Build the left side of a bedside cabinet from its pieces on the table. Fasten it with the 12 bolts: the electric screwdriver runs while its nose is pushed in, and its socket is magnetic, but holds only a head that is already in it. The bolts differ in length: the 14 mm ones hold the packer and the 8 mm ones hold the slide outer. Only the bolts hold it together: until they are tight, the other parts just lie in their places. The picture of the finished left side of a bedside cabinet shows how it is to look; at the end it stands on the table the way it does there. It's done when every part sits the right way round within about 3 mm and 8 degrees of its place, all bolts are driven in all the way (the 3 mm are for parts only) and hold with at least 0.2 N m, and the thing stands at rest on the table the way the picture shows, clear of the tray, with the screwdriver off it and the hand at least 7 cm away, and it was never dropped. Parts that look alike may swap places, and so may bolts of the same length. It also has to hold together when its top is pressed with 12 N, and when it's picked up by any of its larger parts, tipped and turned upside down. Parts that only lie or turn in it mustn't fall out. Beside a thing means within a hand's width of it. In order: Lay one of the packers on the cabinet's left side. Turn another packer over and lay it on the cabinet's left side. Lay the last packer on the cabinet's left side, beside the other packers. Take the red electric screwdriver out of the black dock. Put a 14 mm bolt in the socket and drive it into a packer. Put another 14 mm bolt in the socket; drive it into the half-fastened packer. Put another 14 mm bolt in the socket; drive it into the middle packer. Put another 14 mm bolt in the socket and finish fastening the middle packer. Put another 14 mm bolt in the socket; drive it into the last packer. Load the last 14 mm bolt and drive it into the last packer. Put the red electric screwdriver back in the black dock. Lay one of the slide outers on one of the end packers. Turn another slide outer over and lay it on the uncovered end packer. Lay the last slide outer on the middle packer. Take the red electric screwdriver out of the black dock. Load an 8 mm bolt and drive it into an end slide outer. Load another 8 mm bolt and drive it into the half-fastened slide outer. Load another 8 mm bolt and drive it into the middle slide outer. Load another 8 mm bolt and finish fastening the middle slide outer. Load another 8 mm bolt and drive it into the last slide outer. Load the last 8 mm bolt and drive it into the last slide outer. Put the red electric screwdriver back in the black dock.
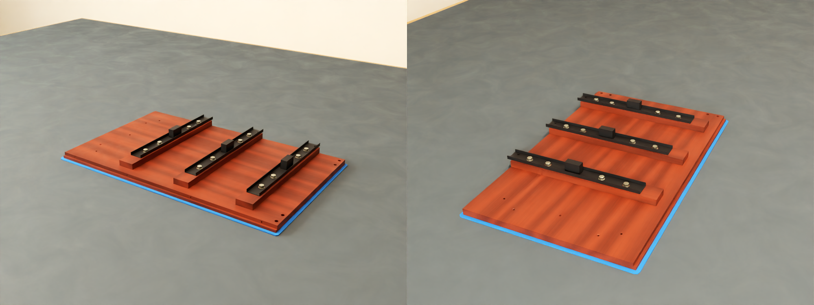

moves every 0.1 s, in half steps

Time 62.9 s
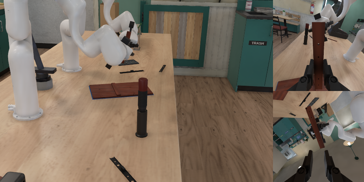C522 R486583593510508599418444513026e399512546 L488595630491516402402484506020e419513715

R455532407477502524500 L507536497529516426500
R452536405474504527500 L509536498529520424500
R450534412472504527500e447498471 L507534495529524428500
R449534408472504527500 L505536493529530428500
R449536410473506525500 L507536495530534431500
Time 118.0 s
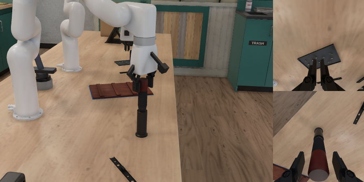C522 R508602509500600500429500429062e410515543 L485632772499598478600500492008e418514726

hold
hold
R500500500500500500460
R500500500500500500460
R500500500500500500460
hold
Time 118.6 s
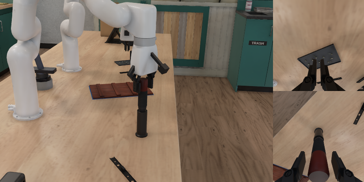C522 R508602508500600500429500429054e411515543 L485632772499598478600500492008e418514726

R500500500500500500460
R500500500500500500460
R500500500500500500464
hold
hold
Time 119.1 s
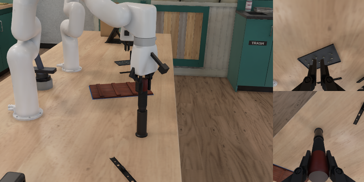C522 R508602508500600500429500429034e411515543 L485632772499598478600500492008e418514726

hold
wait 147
R500498500 L500500500500498500500
R500488500 L502500498501490504500
R500472500 L502500498503480507500
R500446498 L507500497504462513500
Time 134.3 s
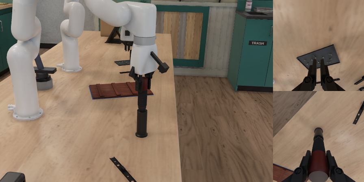C522 R508600509500600501429500429034e410515543 L485631772498598479600502499008e419514726

R503426496 L505500497505446517500
R500412498 L509500494508434520500
R500408500 L509502494510426522500
R501408504 L509502494510422522500
R500416512 L509502494512422523500
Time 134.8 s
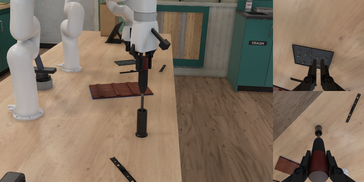C522 R508579508500600500429500429034e407514543 L487632771492598482581517555008e421515726

R494430531 L509500496514422521500
R487446553 L509500496514420521500
R478466577 L507500495516422520500
R471478594 L507500493516422520500
R468484608 L507500493518422520500
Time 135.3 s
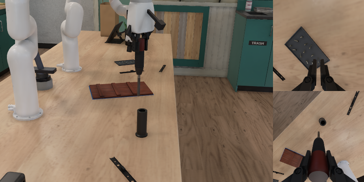C522 R504567524500600501429501429034e400512545 L489632769485598486522517596008e424516725

R466488609 L509500496519422518500
R466490609 L510500492521420516500e512504500
R470490610 L509500494521420516500
R471492602 L509500494521422516500
R469492602 L509502494524422515500
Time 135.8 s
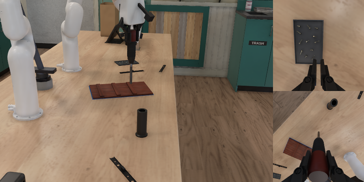C522 R496565551500600500429500429034e390510546 L492632767478597490453498588008e428517724

R469490606 L509502496525422515500
R466490607 L509500496526424513500
R467492605 L509498494528424512500
R466492607 L509500494530422512500
R466492607 L508500491530422512500
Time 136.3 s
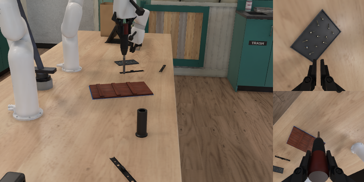C522 R487564579500600500429500429034e386510547 L494632766471596496409474534008e432519722

R467492605 L507500495529424510500
R466492609 L511498494531424508500
R467488605 L507502493533426511500
R471488596 L509500494535426509500
R476490581 L509498496535426507500
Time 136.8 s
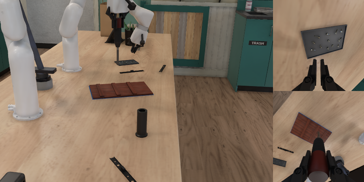C522 R479562606500600500429500429034e388510551 L496632765465593500413467462008e437521719

R484494558 L509500494536426505500
R491496537 L509500494536426505500
R497498516 L509500494538426506500
L509500496540426504500
L507502493536436503500
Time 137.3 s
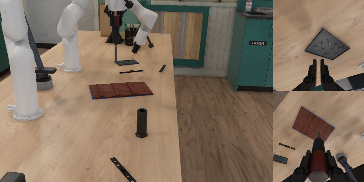C522 R476561615500600500430500429034e391511553 L499632763459591505459486410008e442524715

L507500495532444502500
L505500497522460502500
L504500499514474501500
hold
hold
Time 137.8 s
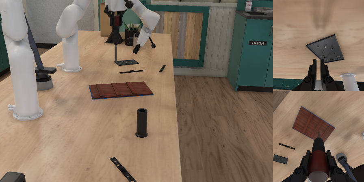C522 R476561615500600501429500429034e391511553 L500632762456589507491503401008e445526712

hold
hold
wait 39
L496504501
L491512502500498500500
L485522503
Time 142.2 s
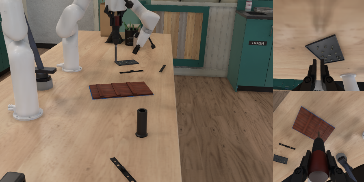C522 R476561615500600501429500429034e391511553 L499634763455589507491503400008e445526712

L481532504502498500500
L476538505502498502500
L475540505
L479538504500498500500
L485532503
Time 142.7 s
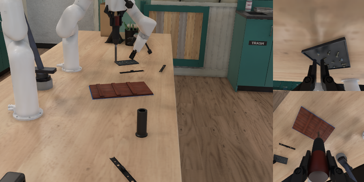C522 R476561615500600501429500429034e391511553 L493643764454589507493504400008e447528712

L493524503
L496518501500498500500
L498510500
L500504500
hold
L500502500
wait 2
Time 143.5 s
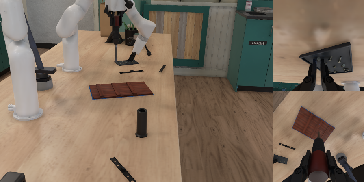C522 R476561615500600501429500429034e391511553 L493646764454589506493504400008e448529712

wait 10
L500500500
L500498500500500500503
L500498500500500500503
L500500500500500500503
L500500500500500500503
L500500500500500500496
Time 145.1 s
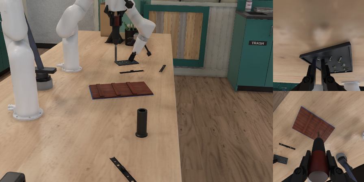C522 R476561615500600501429500429034e391511553 L492646764454589506493504400011e448529712

hold
hold
hold
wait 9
L502500500
L504500501
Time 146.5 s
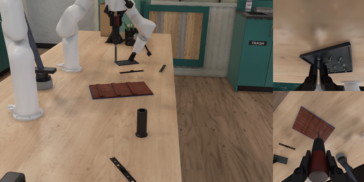C522 R476561615500600501429500429034e391511553 L493646764454589506493504400004e448529712

hold
L504500499
hold
L504502499
hold
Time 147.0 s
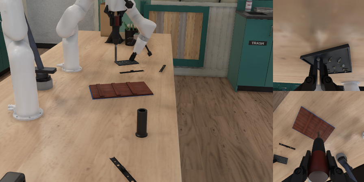C522 R476561615500600501429500429034e391511553 L494646764454589506493504400004e449529712

L500504500
hold
L500502500500500500495
hold
hold
hold
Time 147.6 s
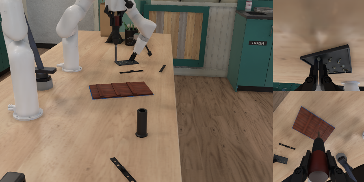C522 R476561615500600501429500429034e391511553 L494646764454589506493504400002e449529712

hold
hold
hold
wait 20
L498496500
L498488500
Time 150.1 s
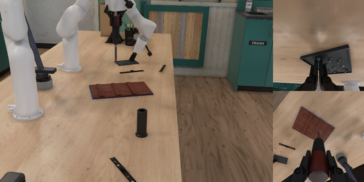C522 R476561615500600501429500429034e391511553 L494646764454589506493504400002e449529712

L498476491498504502500
L498468481491510502500
L500466459479522504500
L500470439468532506500
L501474413458544506500
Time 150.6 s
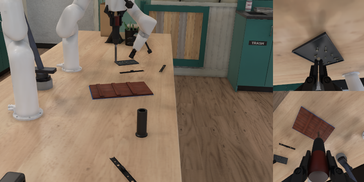C522 R476561615500600501429500429034e391511553 L493639756453588502479491403002e444525712

L498480400450550506500
L496482397446552503500
L495482395443554501500
L495480395441552498500
L493484393442552496500
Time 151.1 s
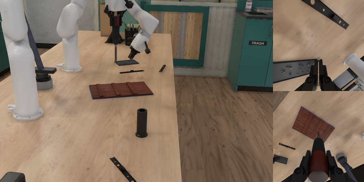C522 R476561615500600501429500429034e391511553 L492634730448584484440451436002e440523712

L493482393440550494500
R500496502 L493482393441550490500
R498498510 L492484396441546488500
R496500522 L492484396440546486500
R490506541 L492484396438546483500
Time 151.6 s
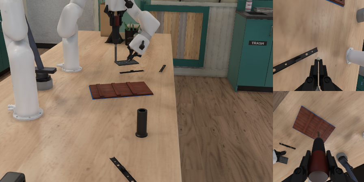C522 R476561617500600501429500429034e391511553 L490630702444576466420440499002e438521712

R489506557498500500500 L495484395439544480500
R485510576 L495484393437542477500
R485514587 L497482395440540476500
R485514587500500498500 L498484400442536474500
R489512577 L497484402444532473500
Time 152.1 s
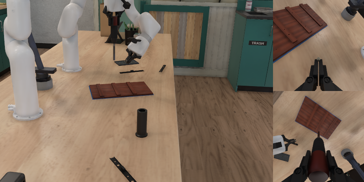C522 R472565636500600499429500429034e399513560 L489625675443565450421473555002e439522710

R499512565 L489488412454526476500
R511514555 L481490423465520483500
R521514539 L471494439480512490500
R521510529 L472498458491504494500
R518506520 L477498473
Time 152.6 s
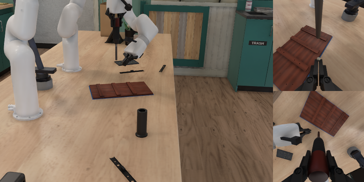C522 R475568648501600500429500429034e407517567 L484623657443559442429500570002e437521708

R512506513 L483500482
L493498493
hold
hold
R500498500
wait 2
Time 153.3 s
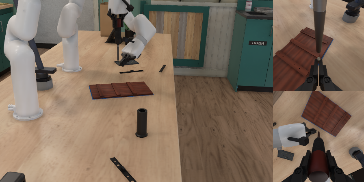C522 R477569650501600500429500429034e409518568 L482623655443559442429500570002e436520708

hold
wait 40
R504498503
R507498507
R510502510
R510502512
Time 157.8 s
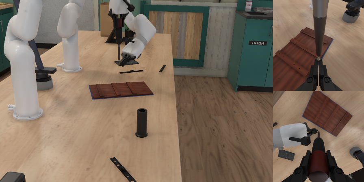C522 R478569652501600500429500429034e410518570 L482623655443559442429500570002e436520708

R509504508
R507502505
R504504501
R502506500
hold
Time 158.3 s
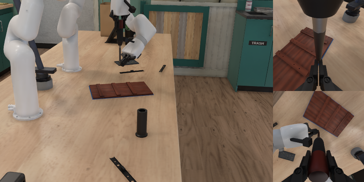C522 R479571653501600500429500429034e412519571 L482623655443559442429500570002e436520708

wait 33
R500500500
hold
hold
hold
hold
hold
hold
hold
hold
hold
L500498502
hold
hold
R500500498
hold
hold
hold
hold
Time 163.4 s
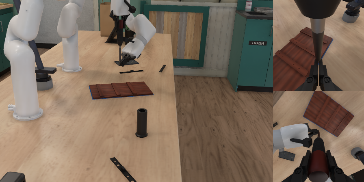C522 R479571652501600500429500429034e412519571 L482623655443559442429500570002e435520708

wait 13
R498500500
R495502497
R498502498
R504502499
hold
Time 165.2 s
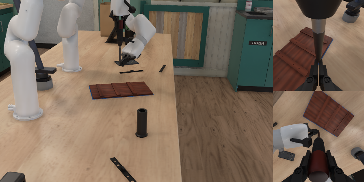C522 R479571652500600500429500429034e412519570 L482623655443559442429500570002e435520708

R498502502 L500498500498500502500
R498502500
R501502496
R503500495 L502496500500500500500
R502500498498498500500
